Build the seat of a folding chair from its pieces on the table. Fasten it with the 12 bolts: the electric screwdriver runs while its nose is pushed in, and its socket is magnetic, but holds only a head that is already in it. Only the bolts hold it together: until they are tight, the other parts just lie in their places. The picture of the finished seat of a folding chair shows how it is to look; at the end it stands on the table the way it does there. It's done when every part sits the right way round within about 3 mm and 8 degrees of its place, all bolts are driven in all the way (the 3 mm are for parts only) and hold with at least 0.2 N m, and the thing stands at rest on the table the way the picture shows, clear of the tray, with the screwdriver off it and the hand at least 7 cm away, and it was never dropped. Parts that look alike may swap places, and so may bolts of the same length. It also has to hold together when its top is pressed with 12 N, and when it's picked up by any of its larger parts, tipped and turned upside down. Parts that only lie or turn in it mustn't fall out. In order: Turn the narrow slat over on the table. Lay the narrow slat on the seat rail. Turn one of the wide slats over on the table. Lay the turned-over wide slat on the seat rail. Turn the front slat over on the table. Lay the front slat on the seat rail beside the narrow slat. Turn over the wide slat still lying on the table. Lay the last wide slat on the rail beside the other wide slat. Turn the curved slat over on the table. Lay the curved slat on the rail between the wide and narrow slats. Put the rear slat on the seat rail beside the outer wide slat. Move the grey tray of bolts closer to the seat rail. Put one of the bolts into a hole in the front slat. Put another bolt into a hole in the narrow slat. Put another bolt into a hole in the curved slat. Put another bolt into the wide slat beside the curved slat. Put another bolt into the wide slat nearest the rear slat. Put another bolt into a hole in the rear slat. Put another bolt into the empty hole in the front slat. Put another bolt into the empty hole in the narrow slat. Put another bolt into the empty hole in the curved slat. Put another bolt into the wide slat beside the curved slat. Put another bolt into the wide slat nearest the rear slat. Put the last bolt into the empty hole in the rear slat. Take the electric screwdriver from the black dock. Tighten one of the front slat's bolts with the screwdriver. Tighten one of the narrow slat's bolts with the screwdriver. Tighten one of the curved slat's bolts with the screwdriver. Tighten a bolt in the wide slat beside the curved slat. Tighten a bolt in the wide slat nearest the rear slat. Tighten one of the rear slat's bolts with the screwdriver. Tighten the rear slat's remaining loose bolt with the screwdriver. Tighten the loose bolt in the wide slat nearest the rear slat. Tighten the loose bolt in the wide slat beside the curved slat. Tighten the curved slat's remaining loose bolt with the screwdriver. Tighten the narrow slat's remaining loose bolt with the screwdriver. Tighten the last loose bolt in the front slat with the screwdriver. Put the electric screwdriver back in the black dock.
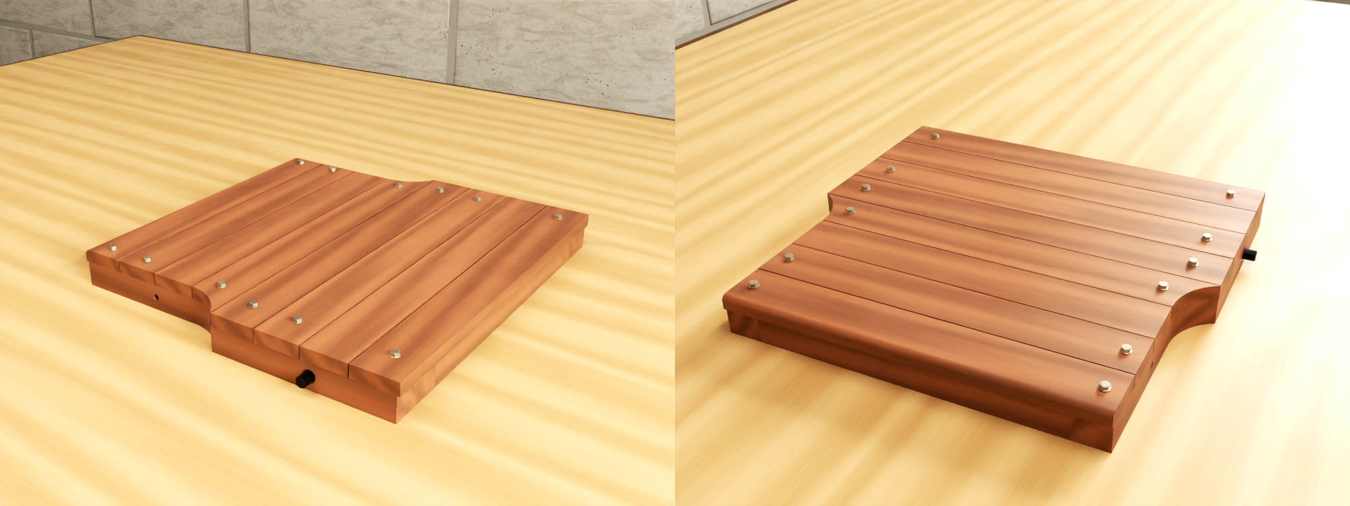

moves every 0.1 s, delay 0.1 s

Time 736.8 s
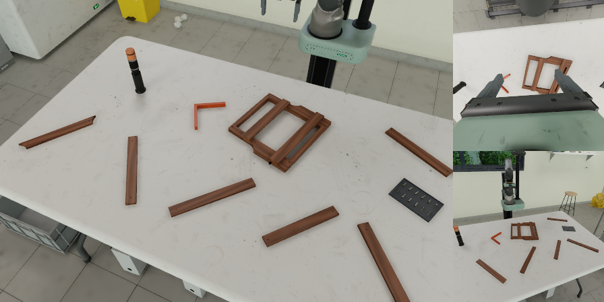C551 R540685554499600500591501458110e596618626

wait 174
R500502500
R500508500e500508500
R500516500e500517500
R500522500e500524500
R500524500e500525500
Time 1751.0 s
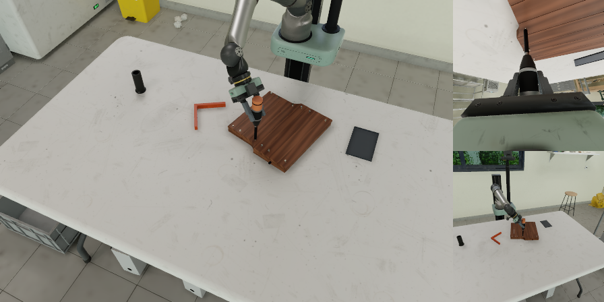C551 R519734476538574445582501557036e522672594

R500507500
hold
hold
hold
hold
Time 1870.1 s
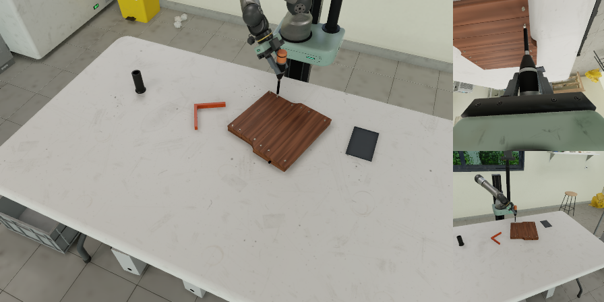C551 R546729535548575454568500573036e508657647

R499504500
R499503501
R500502500
R501501500
R501501499
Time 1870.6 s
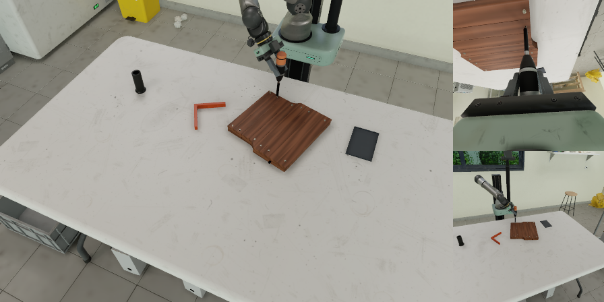C551 R546732534549575454568500573036e507658646

R500501500
R500502500
R500502500
R499501500
R499502500
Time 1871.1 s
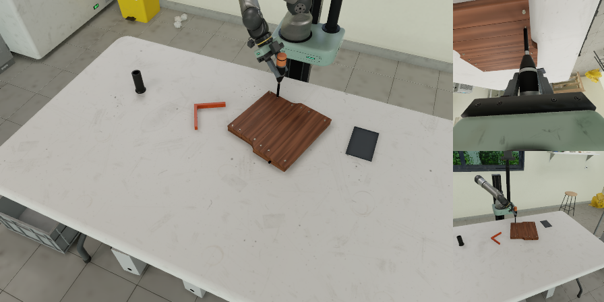C551 R546733534549574454568500573036e507659646

hold
hold
R500501500
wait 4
R500502500
R500503500
R500504500
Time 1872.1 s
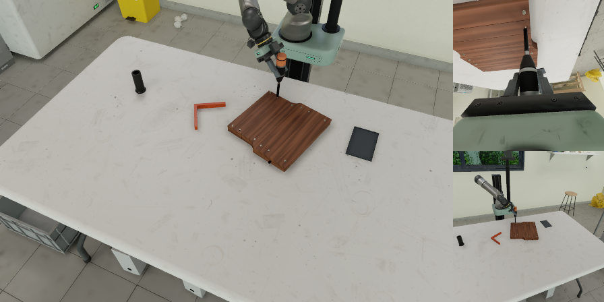C551 R546733534549574454568500573036e507659646

hold
R500503501
hold
R501503500
R500504500
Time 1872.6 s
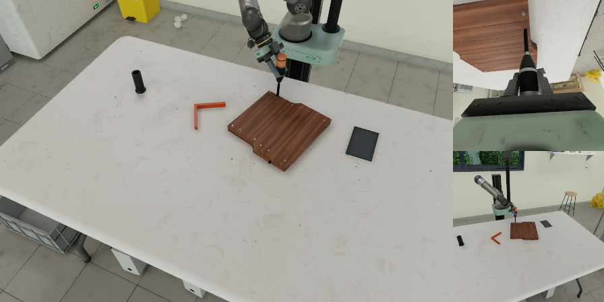C551 R546733535549574454568500573036e507659646

hold
R500503501
hold
R500504500
R500504500
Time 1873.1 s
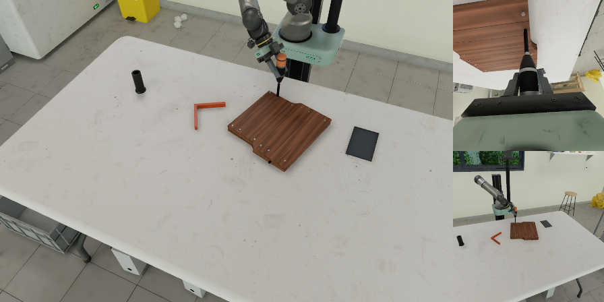C551 R546734535549574454568500573036e506659646

hold
hold
hold
hold
hold
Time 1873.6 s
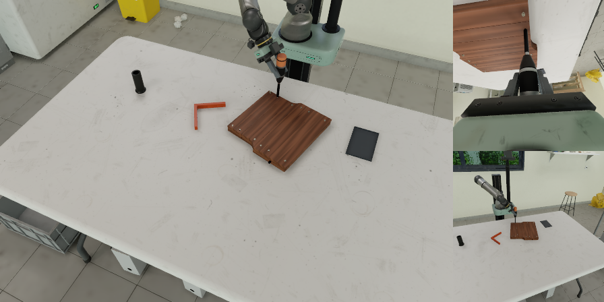C551 R546734535549574454568500573036e506659646

hold
hold
R500504500
hold
hold
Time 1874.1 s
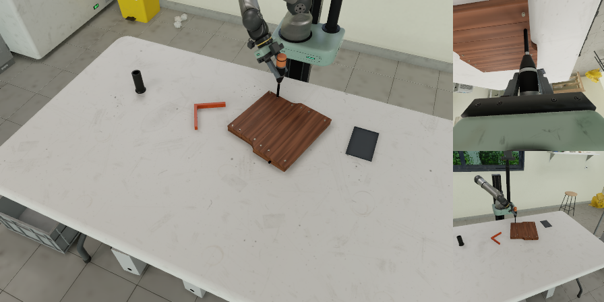C551 R546734535549574454568500573036e506659646

R500504500
hold
R500504500
hold
R500504500
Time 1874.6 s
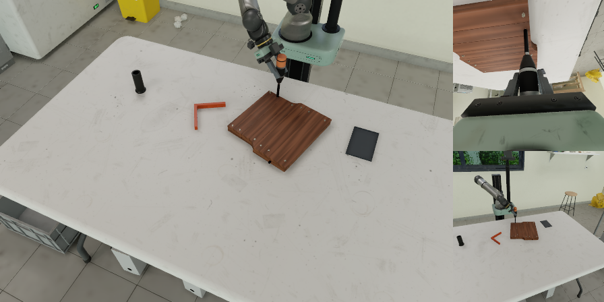C551 R546735535549574454568500573036e506659646

R501505500
hold
hold
hold
hold
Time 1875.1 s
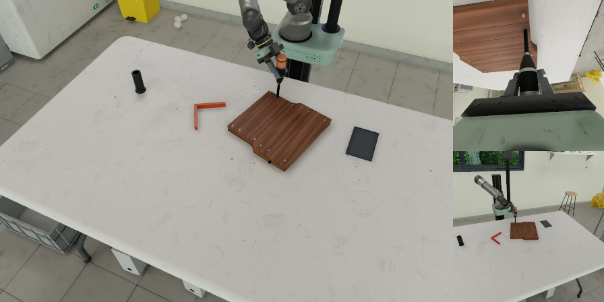C551 R546735535549574454568500573036e506659646

R500505500
hold
hold
hold
hold
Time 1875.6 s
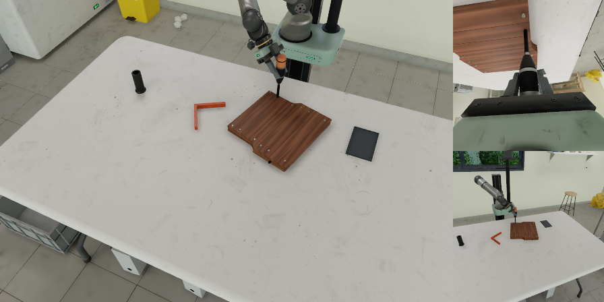C551 R546735535549574454568500573036e506659646

hold
hold
R501505500
hold
hold
